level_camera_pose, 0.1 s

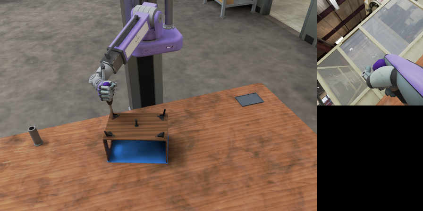R -194 677 923, 91 -11 -41, -42 -30 -86, 0, tips 36 65 102, 19 31 74, 6 29 74, -8 26 69, -20 28 68. Base. Camera 1031, -2 64 77, 100 3 0
R451669481591489459458470414000t500500500i500500500m500500500r500500500l500500500 B500500500

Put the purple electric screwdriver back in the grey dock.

Rt498502499i501498494m500500499r499503484l502500486
